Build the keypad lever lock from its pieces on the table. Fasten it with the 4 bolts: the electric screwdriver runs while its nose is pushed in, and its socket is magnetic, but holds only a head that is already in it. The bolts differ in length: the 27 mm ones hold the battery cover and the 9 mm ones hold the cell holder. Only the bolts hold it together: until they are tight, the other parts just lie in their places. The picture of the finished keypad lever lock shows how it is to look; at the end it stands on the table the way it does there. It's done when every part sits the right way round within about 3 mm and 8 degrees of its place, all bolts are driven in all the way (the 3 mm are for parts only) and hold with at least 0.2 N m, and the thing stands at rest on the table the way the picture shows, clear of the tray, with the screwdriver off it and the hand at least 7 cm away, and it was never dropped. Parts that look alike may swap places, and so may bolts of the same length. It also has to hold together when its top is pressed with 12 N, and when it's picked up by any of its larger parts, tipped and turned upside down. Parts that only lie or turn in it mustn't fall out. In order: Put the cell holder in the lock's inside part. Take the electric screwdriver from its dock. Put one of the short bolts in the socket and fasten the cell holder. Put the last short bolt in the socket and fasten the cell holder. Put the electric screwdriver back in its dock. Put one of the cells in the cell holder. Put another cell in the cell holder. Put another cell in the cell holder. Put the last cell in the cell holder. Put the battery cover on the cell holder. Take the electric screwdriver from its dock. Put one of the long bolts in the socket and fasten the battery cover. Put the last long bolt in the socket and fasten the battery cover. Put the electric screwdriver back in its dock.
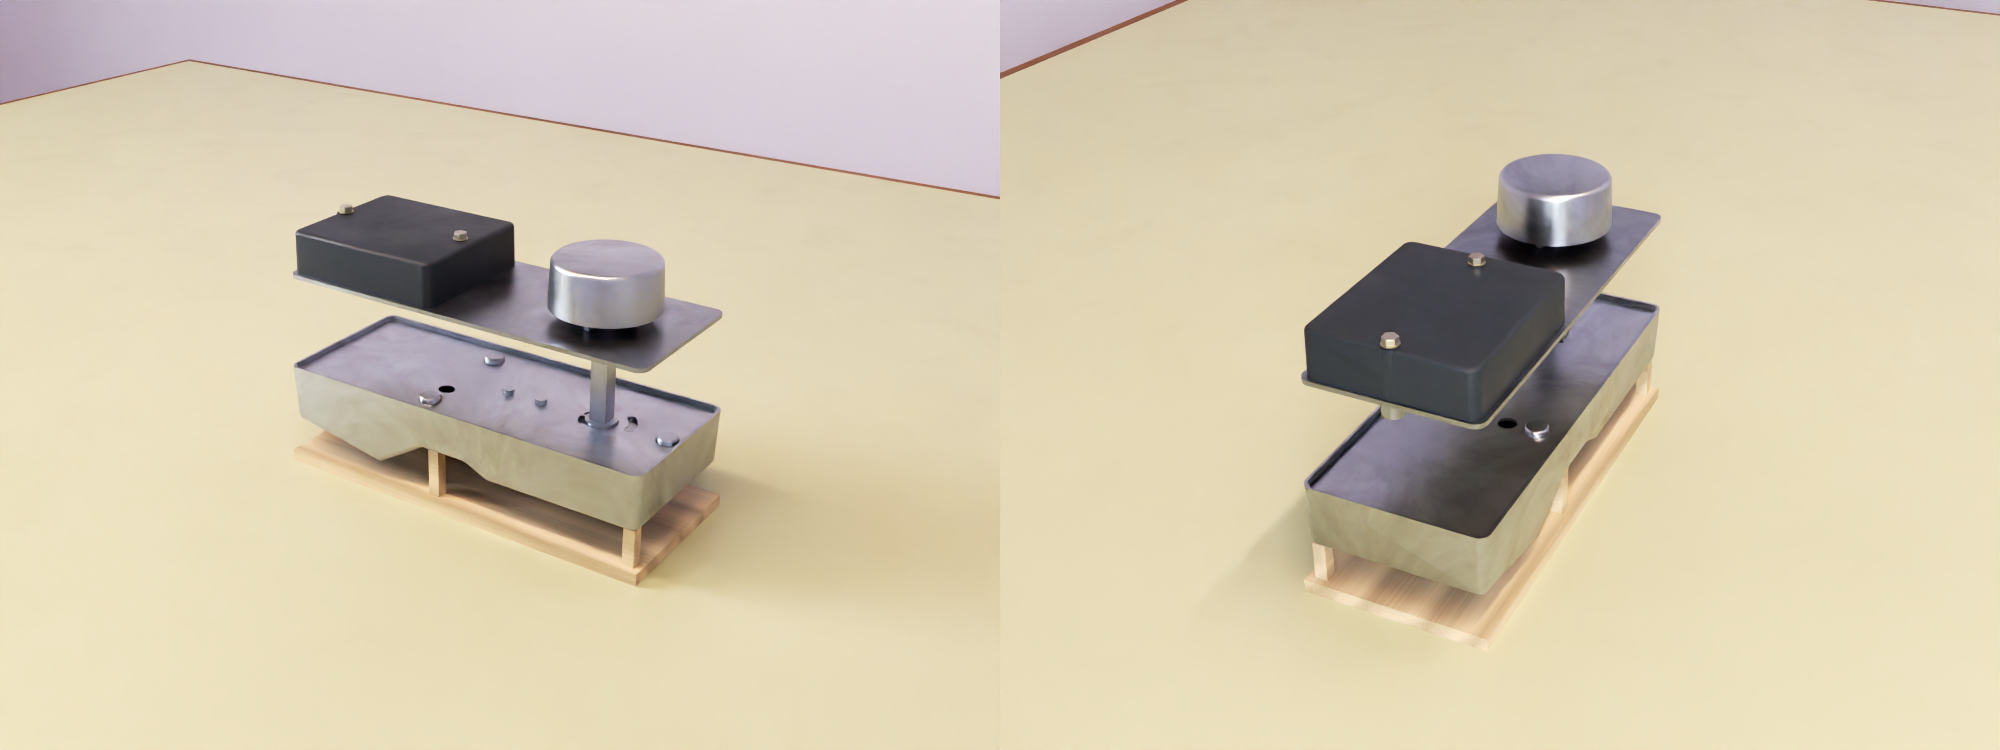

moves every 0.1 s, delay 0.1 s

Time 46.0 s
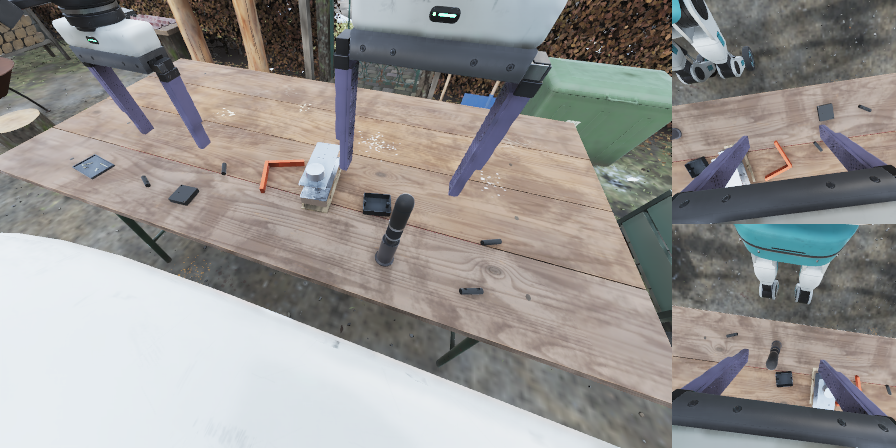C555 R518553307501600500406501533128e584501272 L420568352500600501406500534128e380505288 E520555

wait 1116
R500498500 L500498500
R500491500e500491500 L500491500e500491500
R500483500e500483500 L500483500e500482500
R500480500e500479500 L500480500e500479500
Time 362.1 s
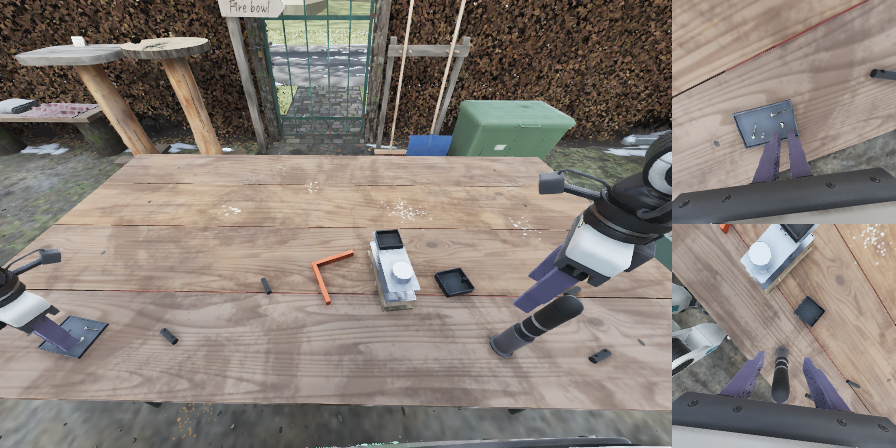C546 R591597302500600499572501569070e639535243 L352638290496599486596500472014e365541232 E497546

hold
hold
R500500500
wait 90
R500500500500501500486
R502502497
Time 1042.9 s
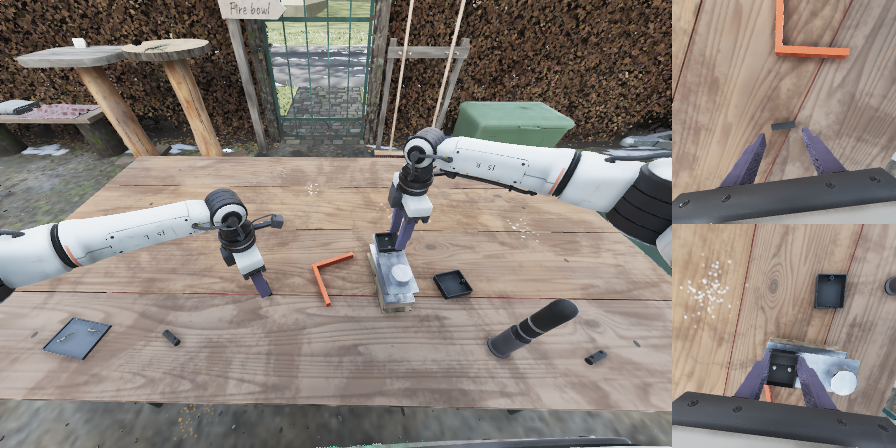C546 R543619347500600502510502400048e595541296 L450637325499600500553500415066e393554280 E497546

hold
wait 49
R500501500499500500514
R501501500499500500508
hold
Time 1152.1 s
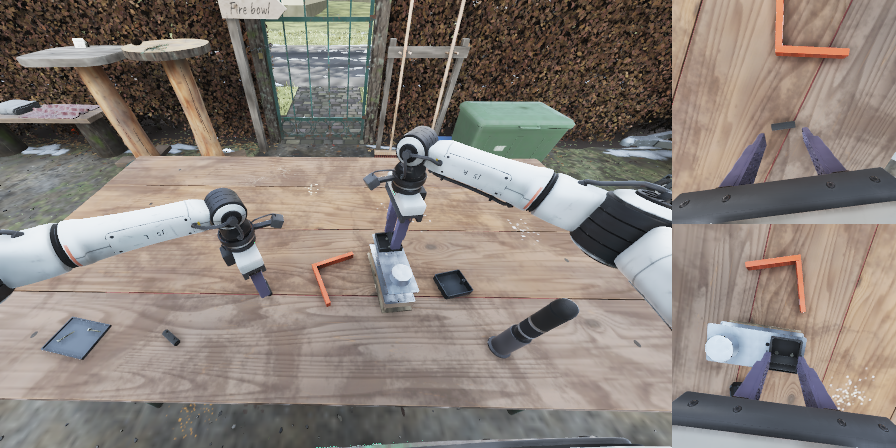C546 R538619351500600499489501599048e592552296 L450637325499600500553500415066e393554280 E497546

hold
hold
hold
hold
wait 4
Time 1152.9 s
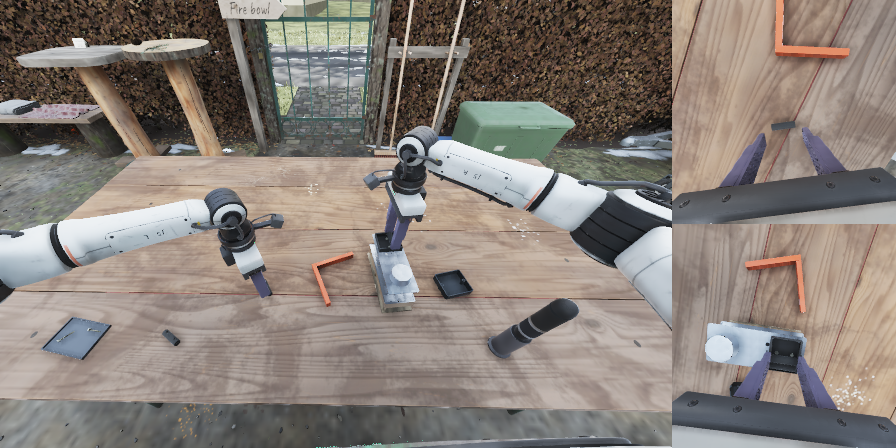C546 R538619351500600499489501599048e592552296 L450637325499600500553500415066e393554280 E497546

hold
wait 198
R501500501
hold
hold
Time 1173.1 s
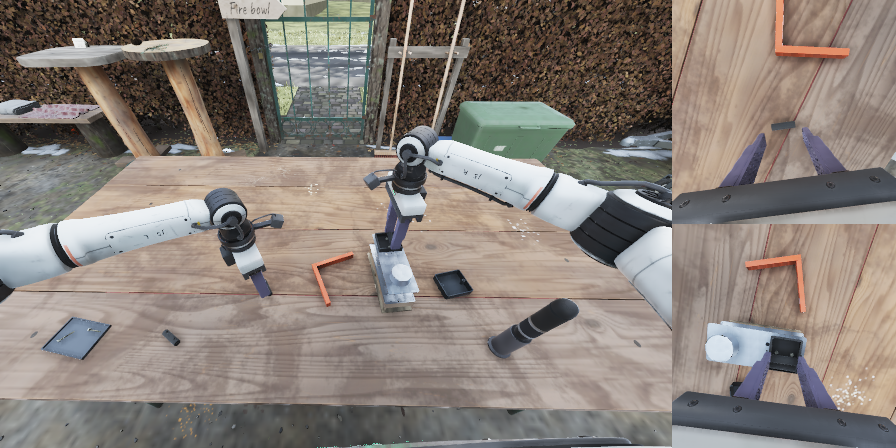C546 R539619351500600498489502599048e592552296 L450637325499600500553500415066e393554280 E497546

R501500501
R500500500
hold
hold
hold
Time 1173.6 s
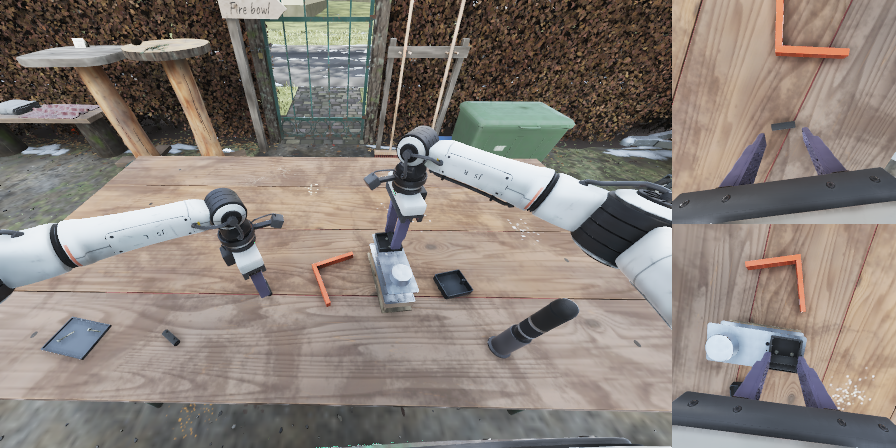C546 R539619351500600499489501599048e592551296 L450637325499600500553500415066e393554280 E497546

hold
hold
hold
hold
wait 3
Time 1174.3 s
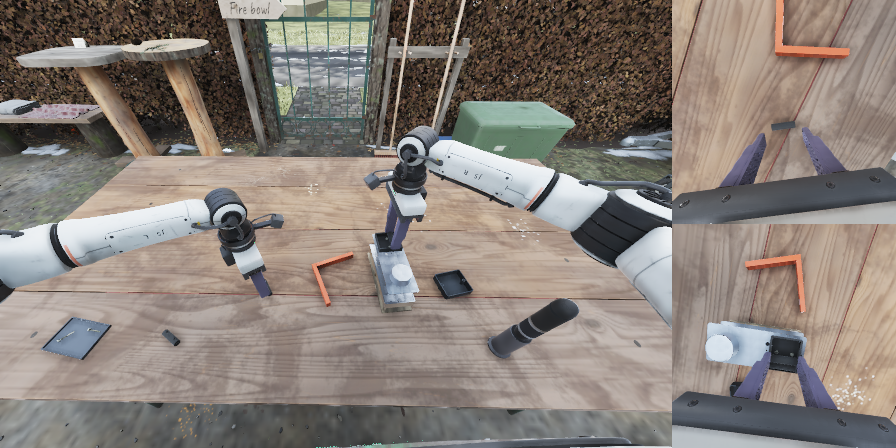C546 R539619351500600499489501599048e592551296 L450637325499600500553500415066e393554280 E497546

hold
hold
hold
hold
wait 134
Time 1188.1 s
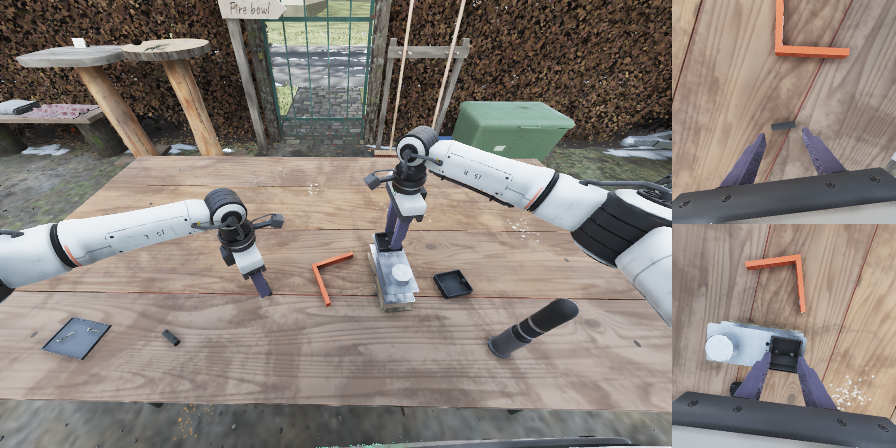C546 R539619351500600499489501599048e592552296 L450637325499600500553500415066e393554280 E497546

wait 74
R500500500500500500514
R500500501500500500508
hold
hold
hold
hold
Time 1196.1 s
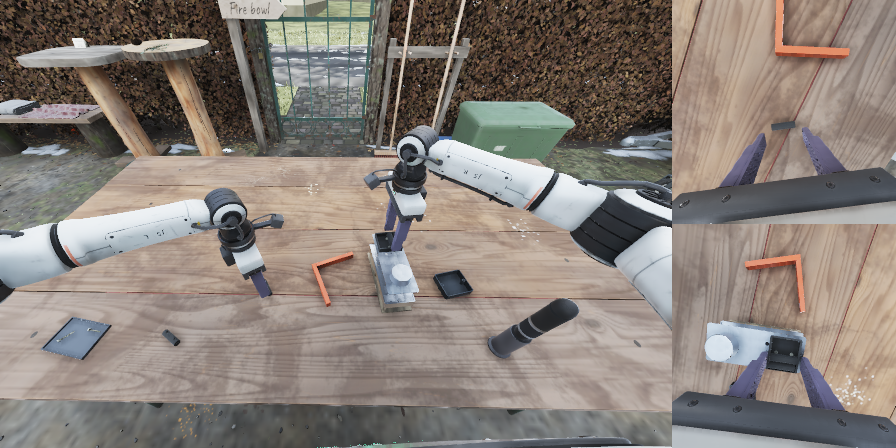C546 R539619351500600499489501599056e592551296 L450637325499600500553500415066e393554280 E497546

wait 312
L500501500500500500494
L500503500
L501506500
L501509500
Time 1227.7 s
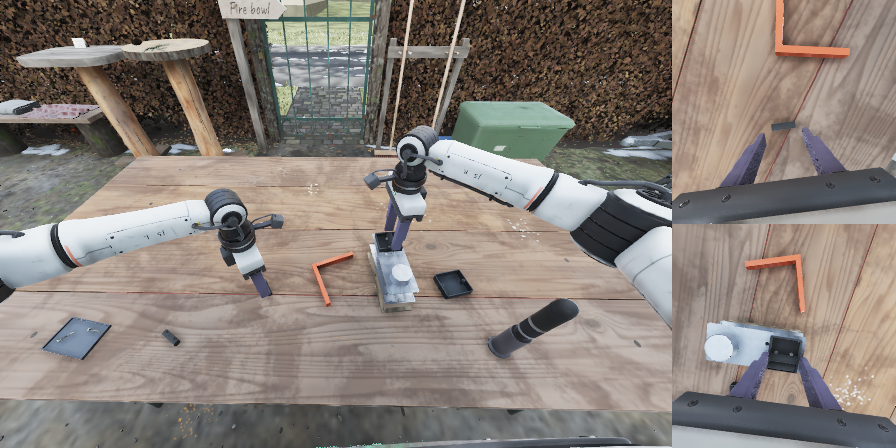C546 R539619351500600499489501599056e592551296 L450638325499600499553500415065e394555280 E497546

L501510500
L500508500500501500494
L500505500
L500502500500500500494
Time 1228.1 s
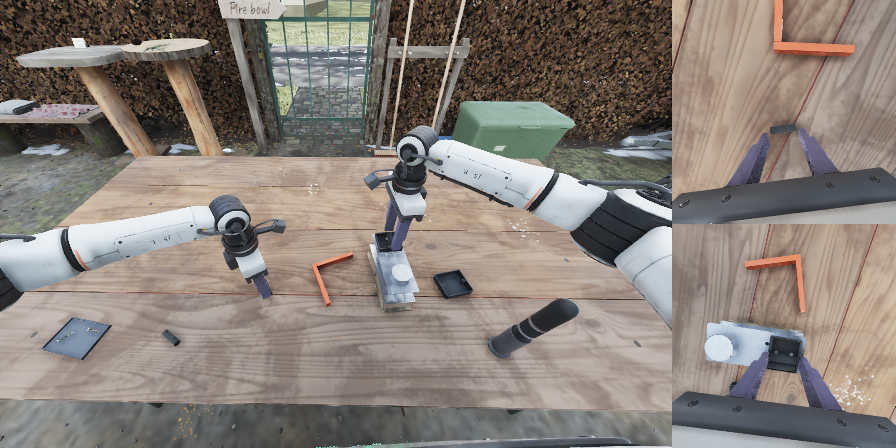C546 R539619351500600499489501599056e592551296 L450642325499600499552500415054e394556280 E497546

hold
L500500500500500500494
hold
L500500500500500500494
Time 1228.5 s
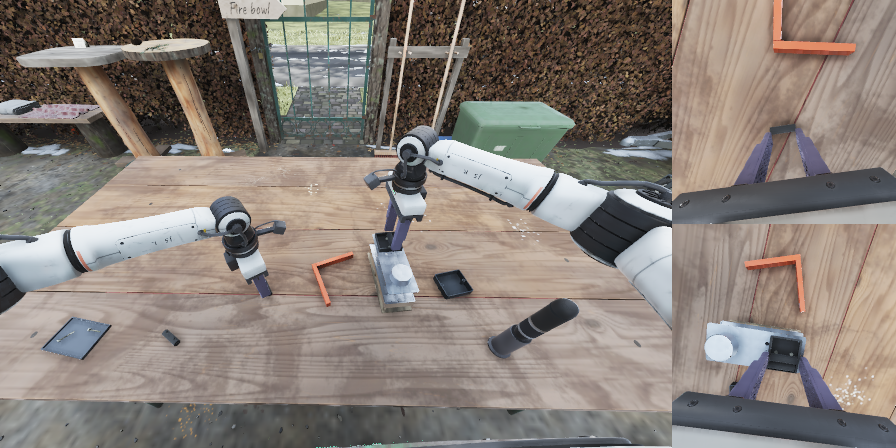C546 R539619351500600499489501599056e592551296 L450642325499600499552500415042e394556280 E497546

hold
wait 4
L500501501500500500503
L500502501
L501503500
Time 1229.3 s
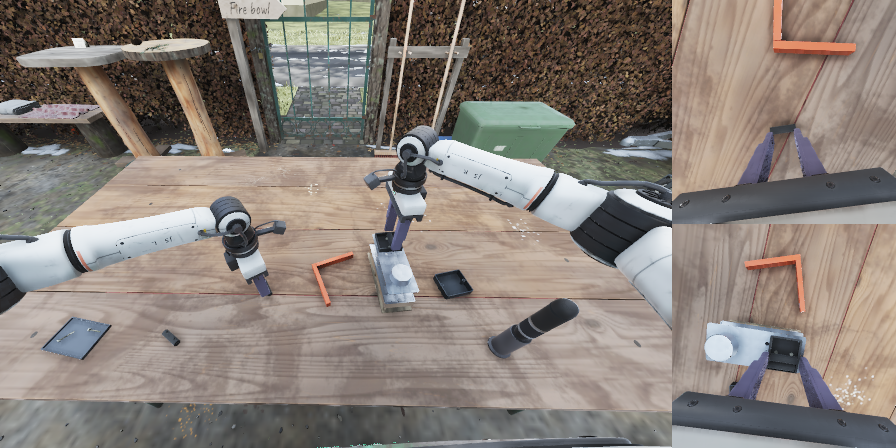C546 R539619351500600499489501599056e592551296 L450642326499600499552500415036e395557280 E497546

L500503500
L500503500501500500503
L500503500501500500495
L500503499500500500500
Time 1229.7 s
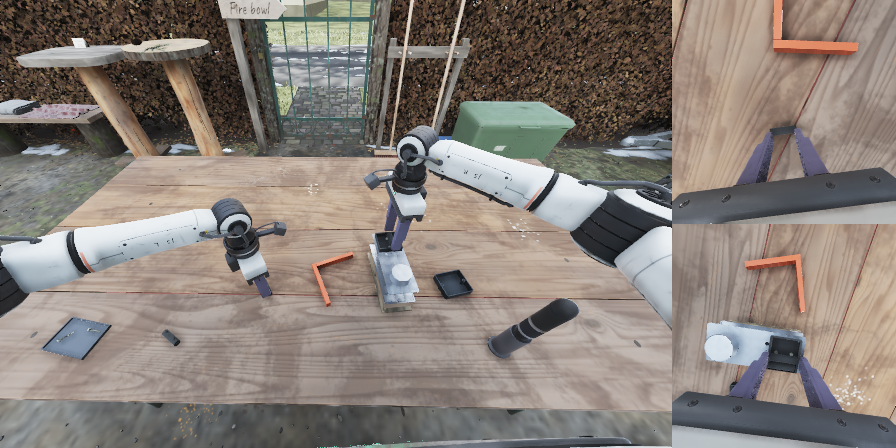C546 R539619351500600499489501599056e592551296 L450643326499600500552501415039e395557280 E497546

L500500499
L499500500
hold
hold
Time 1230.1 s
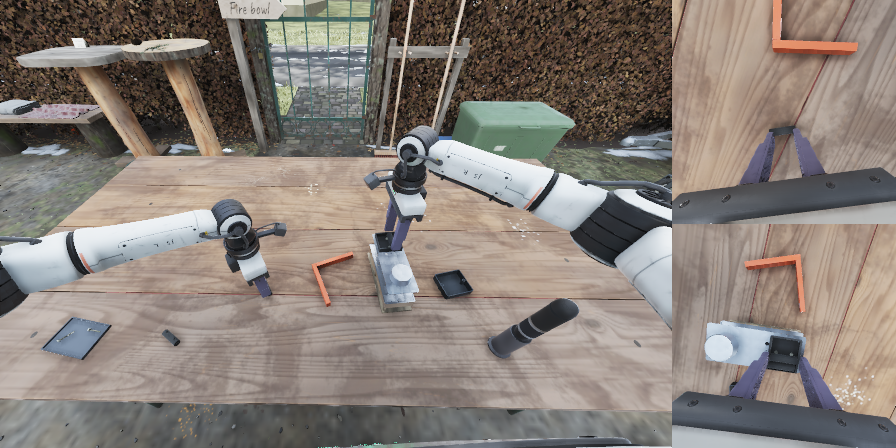C546 R539619351500600499489501599056e592551296 L450643325499600500552500415034e395557280 E497546

hold
hold
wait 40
L500501500
L500502500
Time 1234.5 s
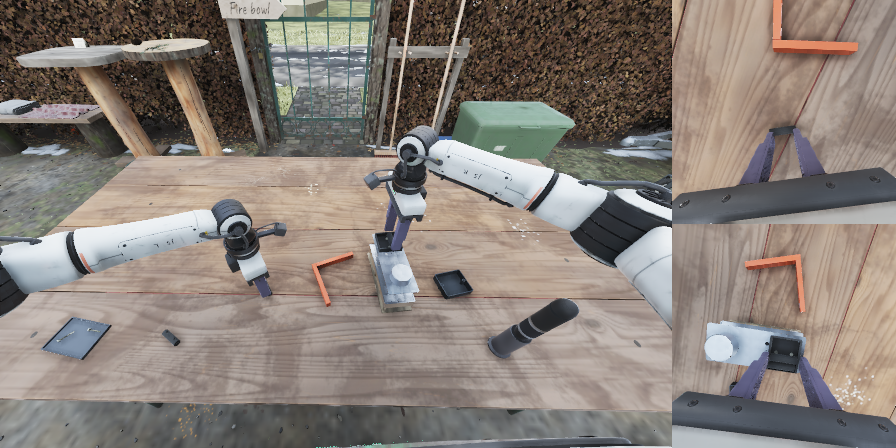C546 R539619351500600499489501599056e592551296 L450643325499600500552500415034e395557280 E497546

L501503501
L503503502
L505503503
L507502504
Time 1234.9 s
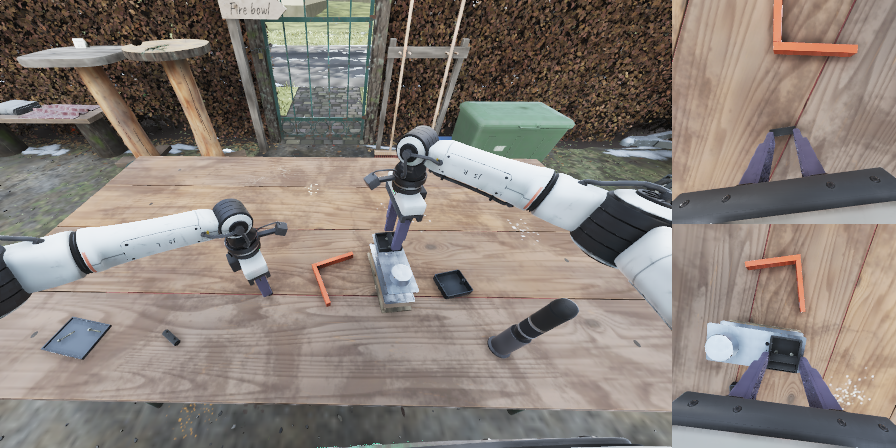C546 R539619351500600499489501599056e592552296 L452643327500600500552500415034e396557281 E497546

L507502505
L508502505
L508502505
L508502505
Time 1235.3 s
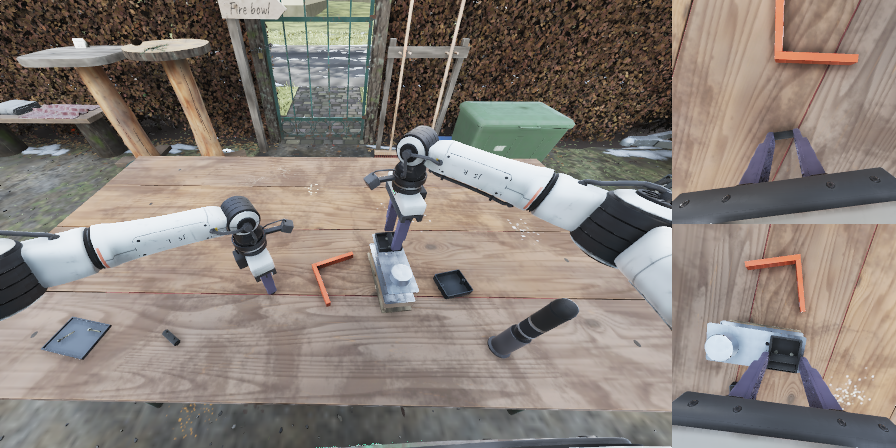C546 R539619351500600499489501599056e592552296 L455643328499600500552500415034e399558283 E497546

L508502505
L506502504
L503502502
L502502501
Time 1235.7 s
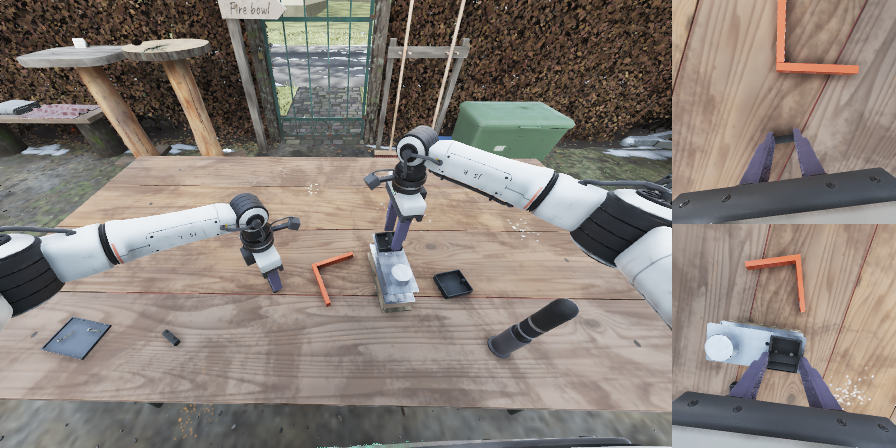C546 R539619351500600499489501599056e592551296 L458643330499600500552500415034e402558284 E497546

hold
hold
hold
Le500510497
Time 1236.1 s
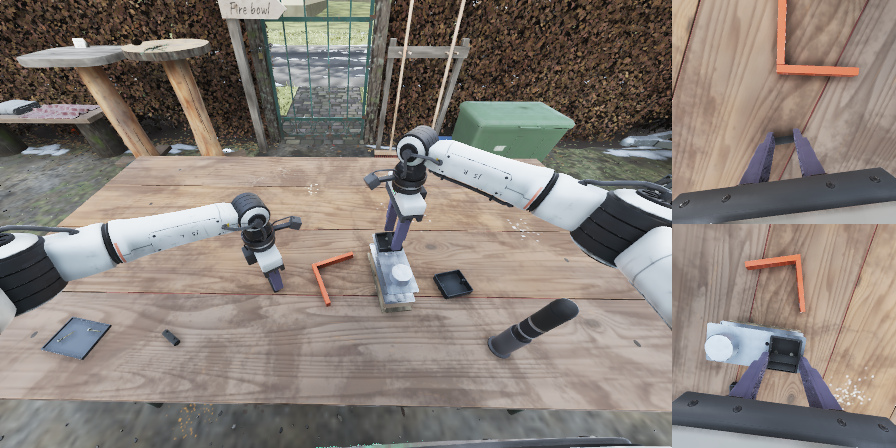C546 R539619351500600499489501599056e592551296 L458643330499600500552500415034e402558285 E497546

hold
hold
hold
hold
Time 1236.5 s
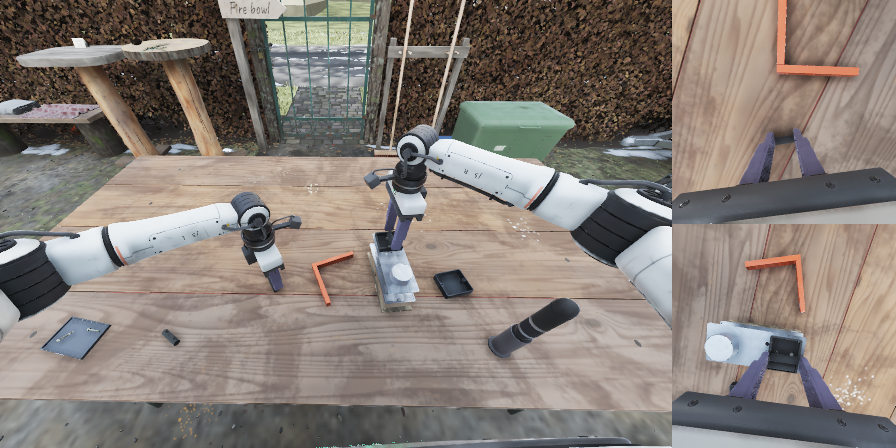C546 R539618351500600499489501599056e592551296 L458643330499600500552500415034e402560284 E497546

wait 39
L500501500
L500500500
L499497499500500500532
L497493498
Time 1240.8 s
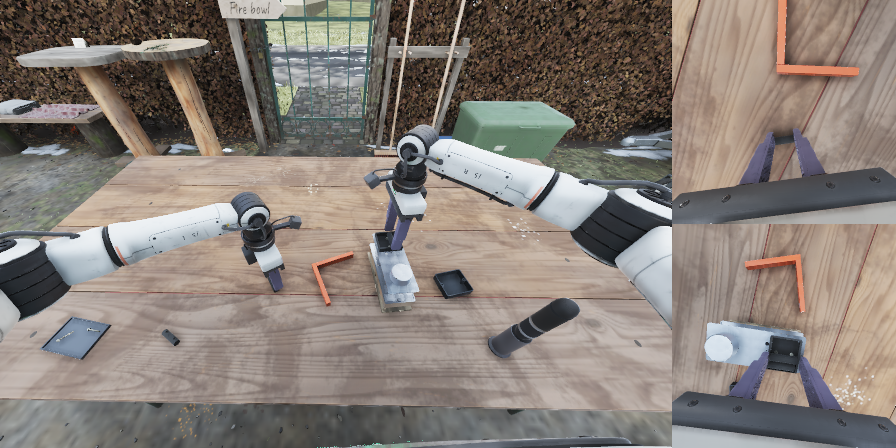C546 R539618351500600499489501599056e592551296 L458643330499600500552500415034e402560284 E497546

L496492498
L495494497
L497496498
L499498499
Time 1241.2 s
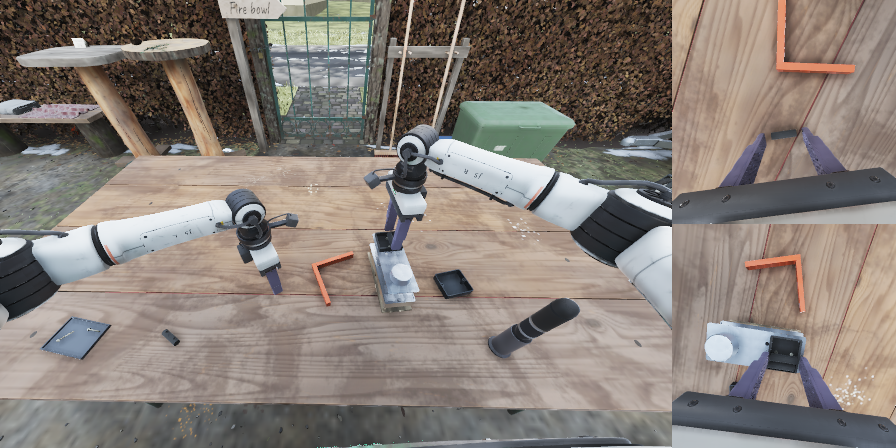C546 R539618351500600499489501599056e592551296 L456639329499600500552500415066e400558283 E497546

hold
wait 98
L500500500500500500494
L500501500
L500502500
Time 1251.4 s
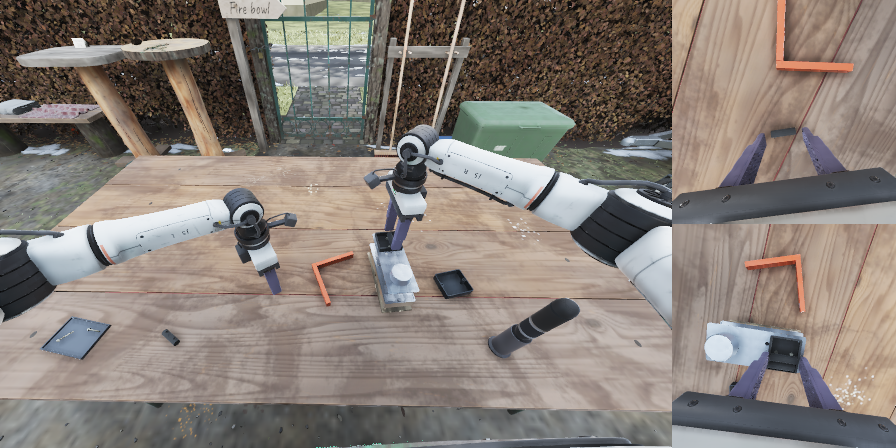C546 R539618351500600499489501599056e592551296 L456640329499600500552500415066e399558283 E497546

L500505500500500500504
L500508501
L500509501
L500507500
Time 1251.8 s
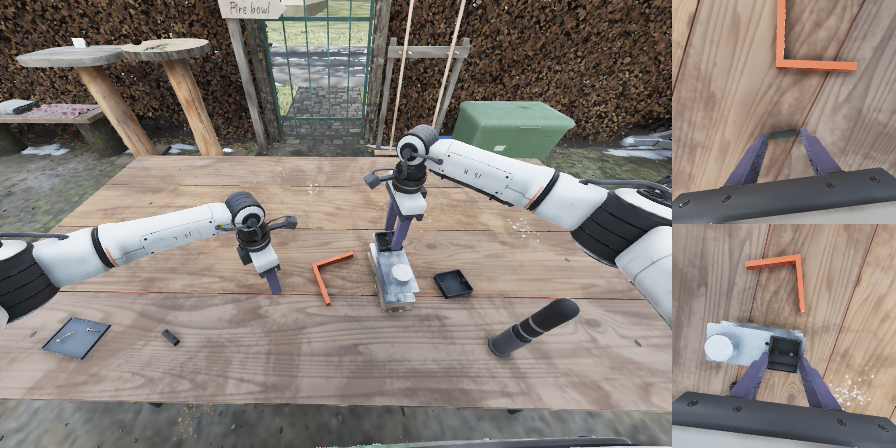C546 R539618351500600499489501599056e592551296 L456643329499600499552500415060e400560283 E497546

L500504500
hold
hold
L500500500500500500485
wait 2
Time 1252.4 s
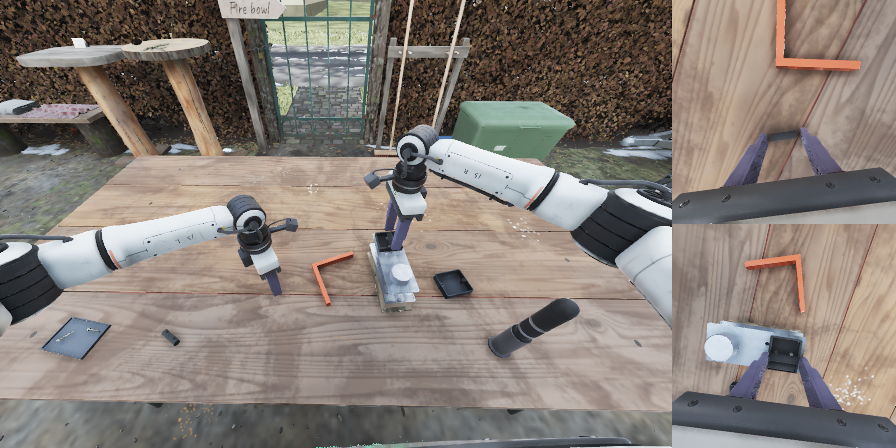C546 R539618351500600499489501599056e592551296 L456644329499600500552500415060e400560283 E497546

hold
L500500500500500500495
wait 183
R500499500 L500499500
R500498500 L500498500
R499495500 L500494500
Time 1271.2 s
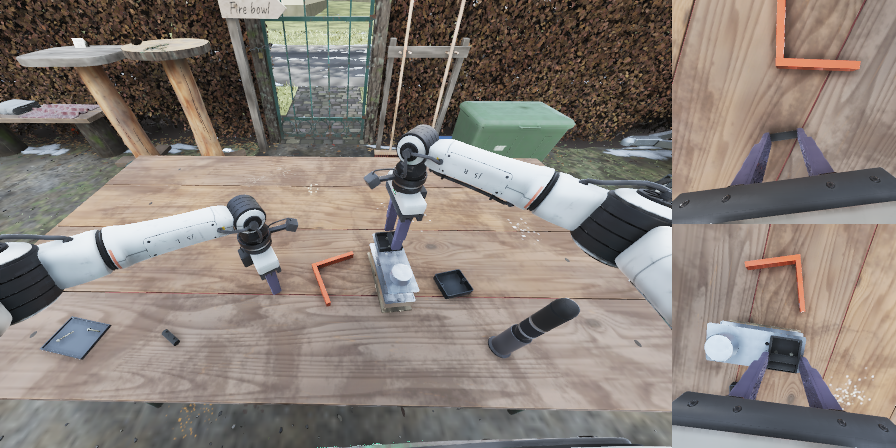C546 R539618351500600499489501599056e592551296 L456643329499600500552500415048e400560283 E497546

R500490500 L500488500
R500488500 L501483500
R501488501 L500481500
R501490501 L500482500
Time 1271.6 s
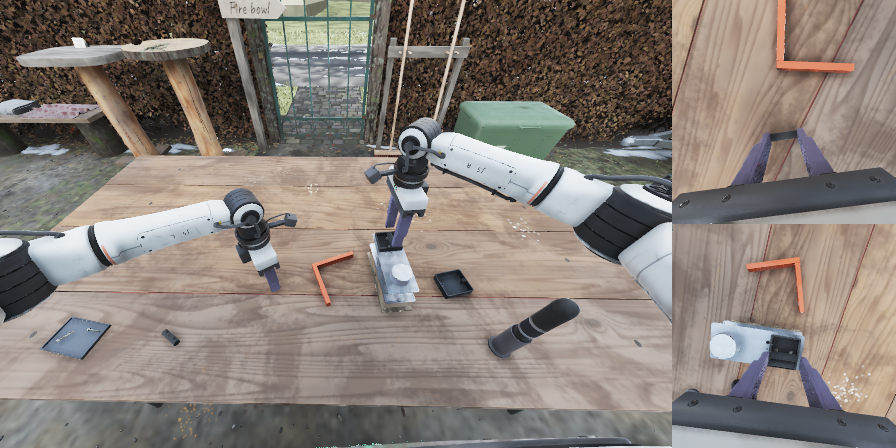C546 R539613351500600499489501599056e592549296 L456636329499600500552500415048e399557283 E497546

R501493500 L500486501
L500491501
R500499500 L500496500
hold
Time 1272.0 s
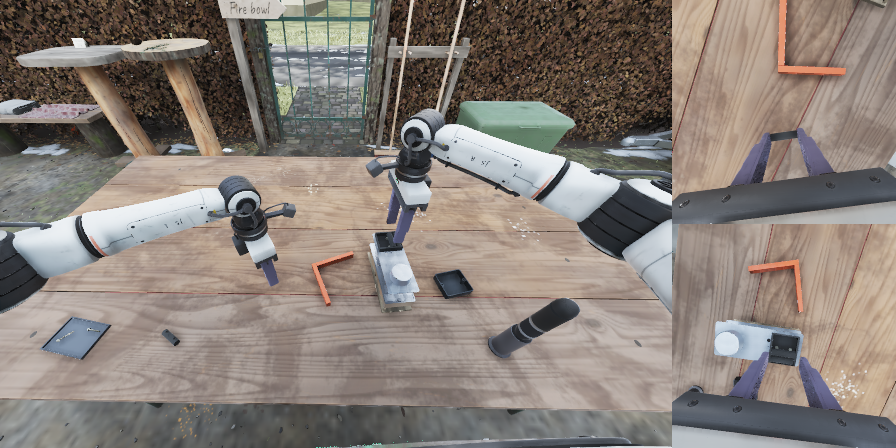C546 R539611351500600499489501599056e592548296 L456632329499600500552500415048e399555283 E497546

hold
hold
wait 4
R501500500 L501500500 B500500495
R507500498500501500500 L506500502500501500500 B500500483
